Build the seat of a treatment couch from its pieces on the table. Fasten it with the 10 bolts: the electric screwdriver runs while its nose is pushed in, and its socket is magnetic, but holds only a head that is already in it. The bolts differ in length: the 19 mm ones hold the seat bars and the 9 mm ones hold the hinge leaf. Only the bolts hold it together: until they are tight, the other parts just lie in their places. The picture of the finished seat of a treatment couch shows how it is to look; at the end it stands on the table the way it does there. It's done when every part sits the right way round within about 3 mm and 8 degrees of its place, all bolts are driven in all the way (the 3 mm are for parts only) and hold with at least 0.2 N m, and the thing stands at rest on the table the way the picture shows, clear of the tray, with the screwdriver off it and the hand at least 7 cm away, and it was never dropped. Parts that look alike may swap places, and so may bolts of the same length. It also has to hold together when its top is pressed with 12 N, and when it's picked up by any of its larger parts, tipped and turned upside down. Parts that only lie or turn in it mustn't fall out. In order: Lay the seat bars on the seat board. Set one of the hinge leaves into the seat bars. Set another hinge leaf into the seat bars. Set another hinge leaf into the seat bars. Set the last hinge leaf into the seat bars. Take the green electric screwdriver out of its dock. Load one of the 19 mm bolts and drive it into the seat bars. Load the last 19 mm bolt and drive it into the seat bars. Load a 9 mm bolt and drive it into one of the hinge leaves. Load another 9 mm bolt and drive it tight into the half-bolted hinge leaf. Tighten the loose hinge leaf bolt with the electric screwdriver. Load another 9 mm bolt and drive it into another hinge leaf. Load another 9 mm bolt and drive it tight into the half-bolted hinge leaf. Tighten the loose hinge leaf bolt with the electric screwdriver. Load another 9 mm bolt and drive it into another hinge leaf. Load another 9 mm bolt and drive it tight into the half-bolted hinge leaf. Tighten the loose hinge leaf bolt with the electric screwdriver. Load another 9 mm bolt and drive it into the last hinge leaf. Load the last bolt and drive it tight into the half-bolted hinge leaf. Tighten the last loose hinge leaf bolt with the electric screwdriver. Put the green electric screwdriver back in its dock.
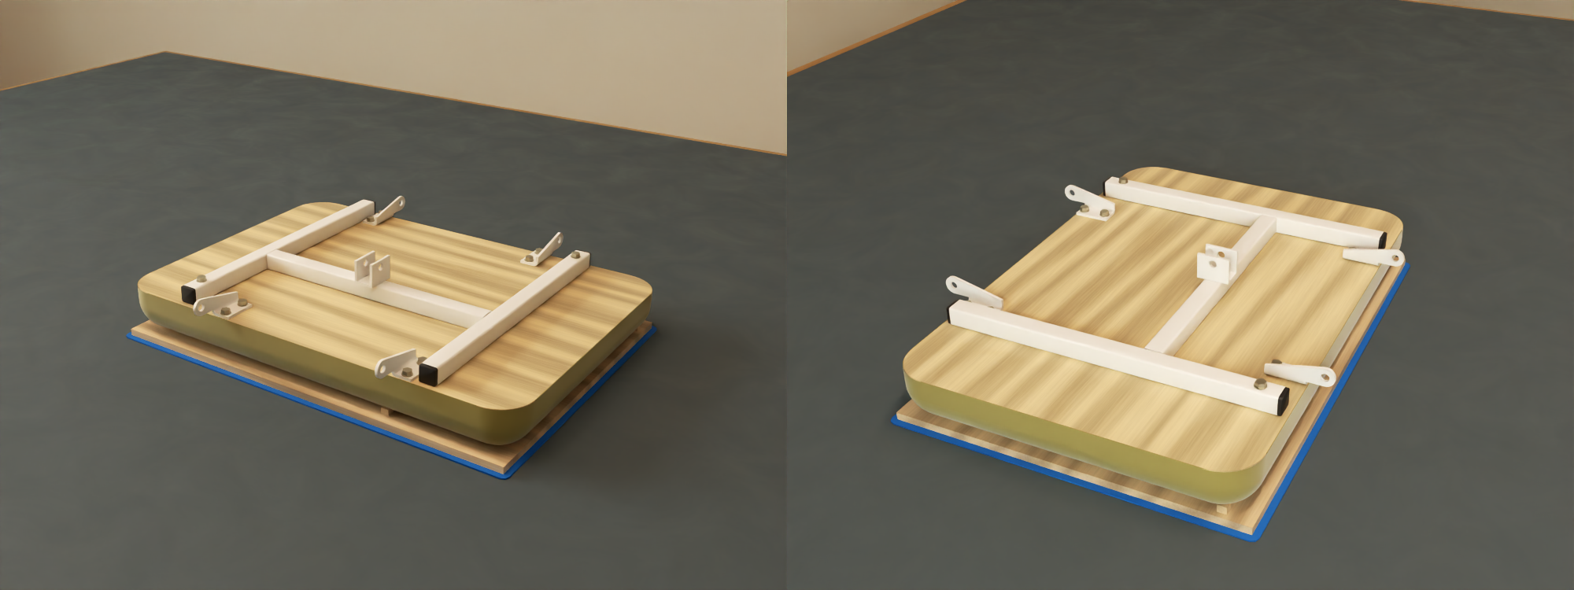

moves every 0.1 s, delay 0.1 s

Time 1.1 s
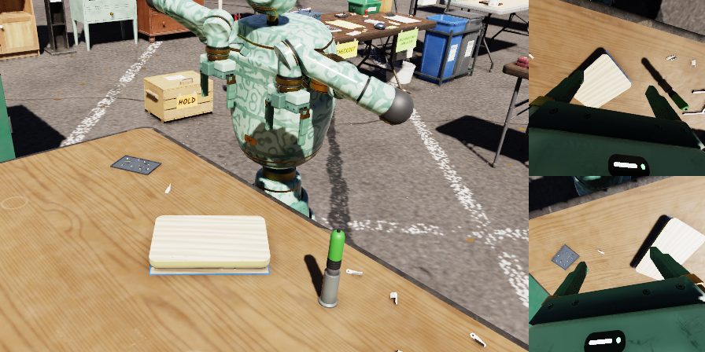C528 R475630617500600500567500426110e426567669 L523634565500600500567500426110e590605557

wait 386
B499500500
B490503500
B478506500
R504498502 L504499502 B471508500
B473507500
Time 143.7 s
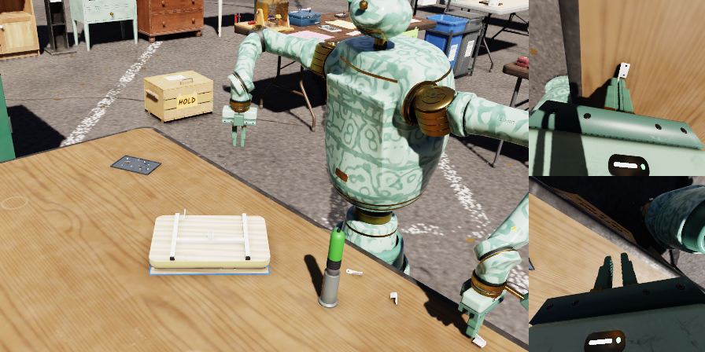C528 R491680650500600501600500495015e505605718 L632706468500600500422500437001e670598499

L500457501
L500462500
L500473500
L500488500501500500500
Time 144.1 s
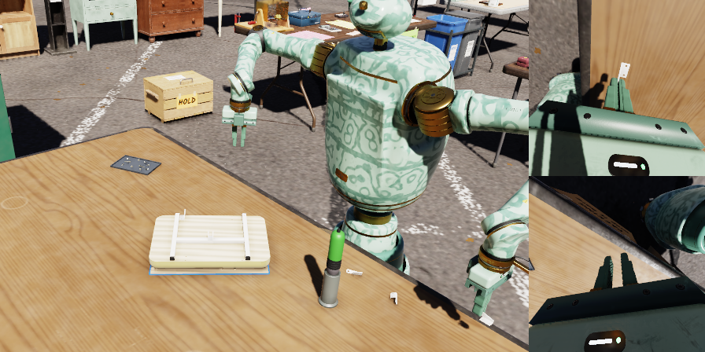C528 R491680650500600500600500496015e505606718 L632690468500600499422500437001e675591506

L500497500
hold
hold
hold
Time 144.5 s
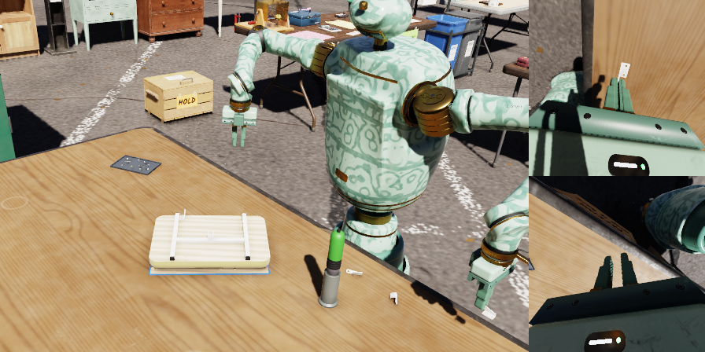C528 R491680650500600501600500496015e505606718 L632687468500600500422500437001e676590507

B501496500
B504486500
B508473499
B511462499
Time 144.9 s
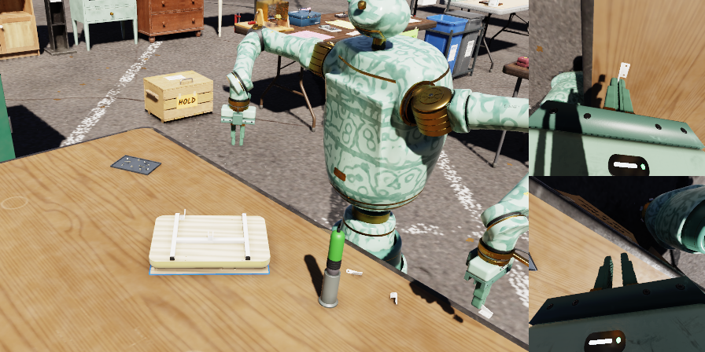C528 R489680653500600501600500495015e503606720 L629688470500600500422500437001e674590509

B514452499
B516444499
B518439498
B518438498
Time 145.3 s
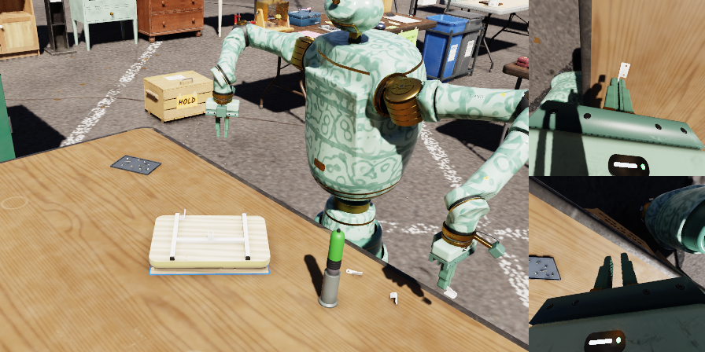C528 R474680669500600501600500495015e490606734 L613687486500600500422500437001e660590523

B518439498
B517443499
B515450499
B511460499
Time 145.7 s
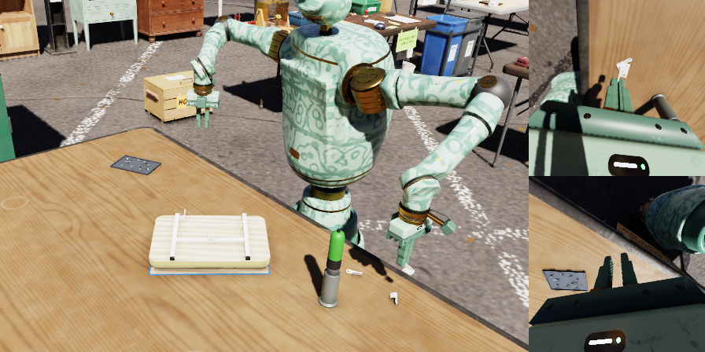C528 R456681688500600500600500495015e472606754 L595687505500600500422500438001e641590542

B508472499
B504485499
B504496500
B507502500
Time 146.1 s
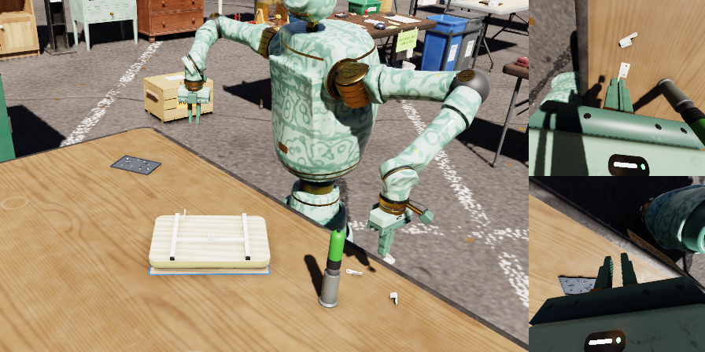C528 R448681696500600500600500494015e463606763 L587687512500600500422500438001e632590551

B511503500
B510503500
hold
hold
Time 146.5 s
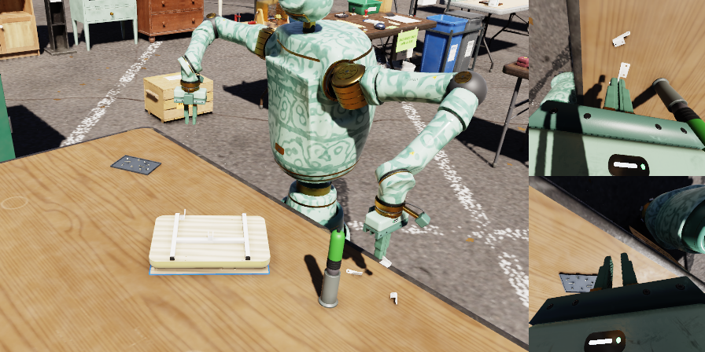C528 R445681693500600501600500494015e460606761 L584687509500600500422500438001e629590549

hold
hold
hold
hold
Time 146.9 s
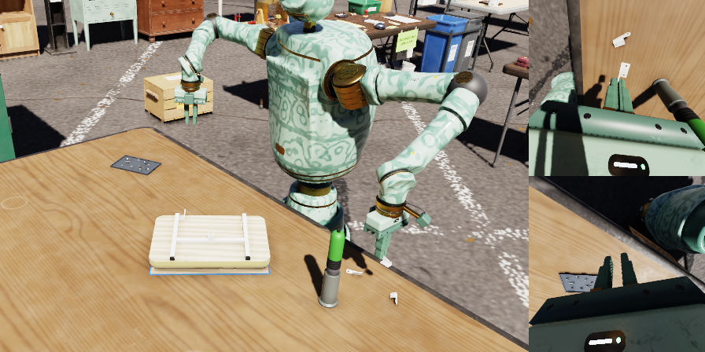C528 R446680693500600500600500494015e460606761 L584687509500600500422500438001e629590548

hold
hold
hold
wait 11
L498500502500498500500
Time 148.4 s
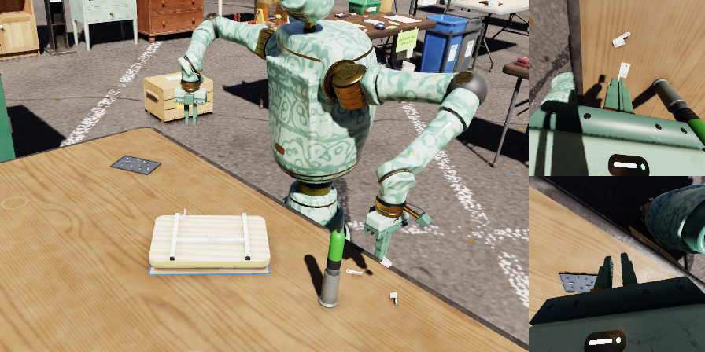C528 R446680693500600500600500494015e460606761 L584687509500600500422500438001e629590548

L491500508500494500500
L482500516500488500500
L472501524500481500500
L464501529499476500500
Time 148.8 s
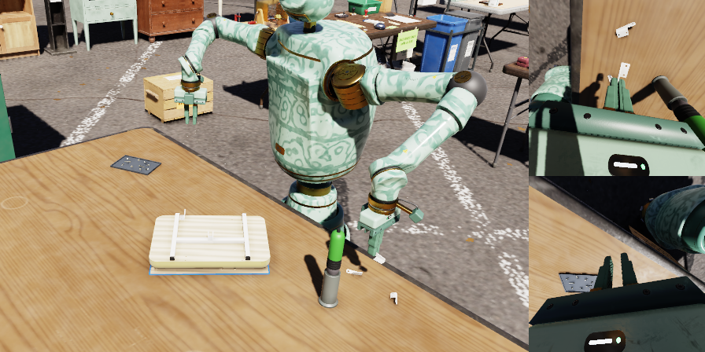C528 R446680693500600501600500494015e460606761 L579687514500600500430500429001e628589547

L460501531500473500500e487507484
L458502530500472500500
L456502526500471501500
L453502521499470501500
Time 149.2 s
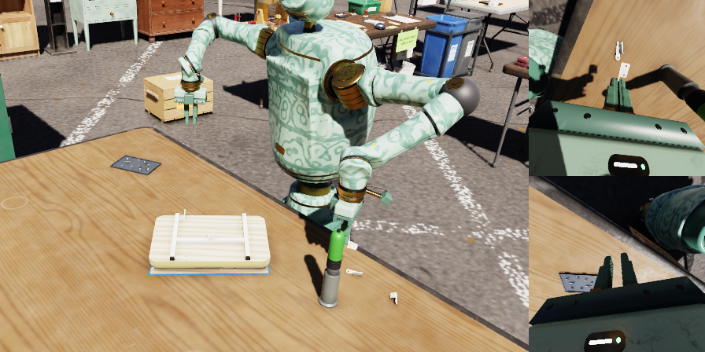C528 R446680693500600501600500494015e460606761 L562688526500600499462499408001e622592540

L450502513499469501500
L448502505500469501500
L447502497500470501500
L448502491500471501500
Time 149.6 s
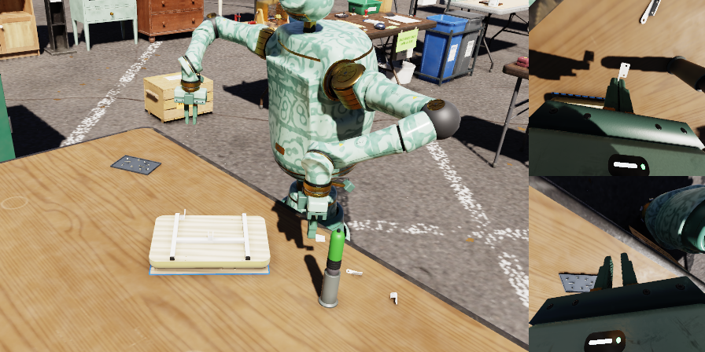C528 R446680693500600501600500494015e460606761 L541689530500600498505498400001e609602529

L449502488500472501500
L449502488500472501500
L449502487499472501500
L449502487499473501500e453519494
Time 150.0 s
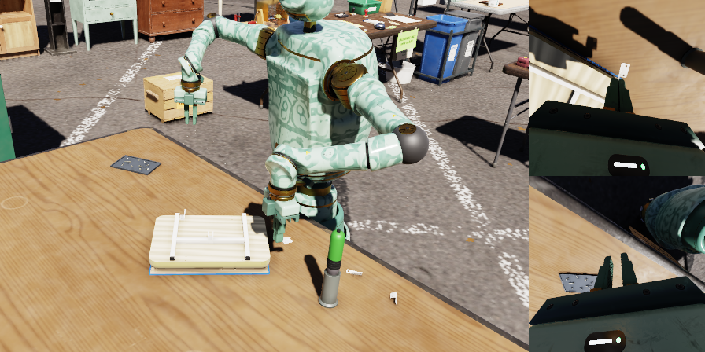C528 R446680693500600501600500494015e460606761 L519690526500600499544499410001e592616523

L449502487499473501500
L450502488499473501500
L451503488499472501500
L450502487498472501500
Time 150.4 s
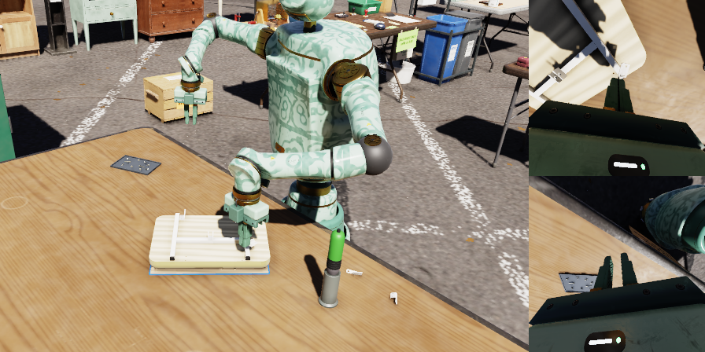C528 R446680693500600501600500494015e460605761 L498691521500600498575498434001e572623521

L449502486498472501500
L449501486499473502500
L451501486499473502500
L454502487498474502500
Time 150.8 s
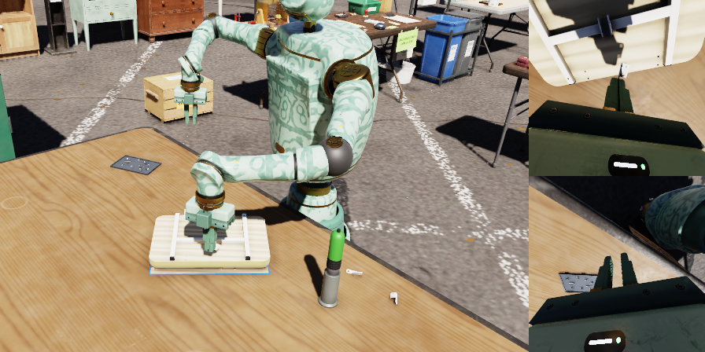C528 R446680693500600501600500494015e460605761 L476692515500600498595499469001e550627525

L461506490498477502500
L469509492498481502500
L479510495499486501500
L488509497499491501500
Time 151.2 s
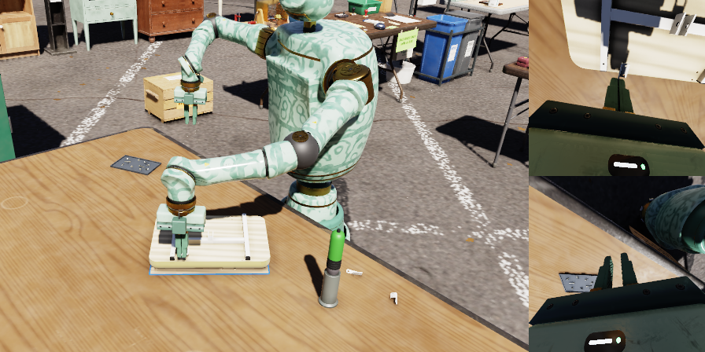C528 R446680693500600501600500494015e460605761 L461695512500600497600500500001e531628534

L495506498
L500502498
hold
hold
